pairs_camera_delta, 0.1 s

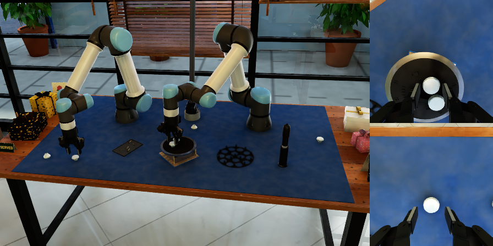R -592 148 1927, 4 87 49, -98 -6 18, 53. L -65 83 1884, 2 87 49, -76 -30 57, 44. Camera 1867, -4 -87 -49

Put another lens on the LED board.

R: position x=+1 y=+14 z=+8 rotation rx=-0.1 ry=+0.0 rz=+0.1 | L: position x=-1 y=-17 z=-9 rotation rx=-0.1 ry=+0.0 rz=+0.0
